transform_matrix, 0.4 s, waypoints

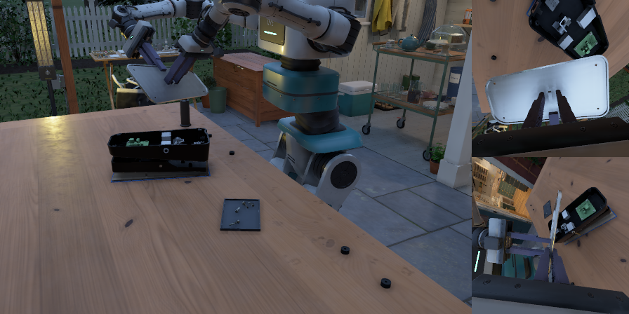R 479 -146 1044, -40 67 -62, 50 -41 -76, 7. L 449 -104 1018, 49 -41 -77, 76 63 15, 30. Base. Camera 646 1205 1282, -28 -88 -38, -95 30 0
right matrix: 0.773 0.495 -0.397 0.479 0.612 -0.414 0.674 -0.146 0.170 -0.763 -0.623 1.044; gripper: 0.007
left matrix: -0.426 0.760 0.490 0.449 0.655 0.633 -0.413 -0.104 -0.624 0.145 -0.767 1.018; gripper: 0.030
base: 0.000 0.000 0.000

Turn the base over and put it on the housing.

right matrix: 0.775 0.489 -0.401 0.479 0.610 -0.412 0.677 -0.146 0.165 -0.769 -0.617 1.045; gripper: 0.030
left matrix: -0.425 0.760 0.492 0.448 0.654 0.634 -0.413 -0.104 -0.626 0.146 -0.766 1.019; gripper: 0.000
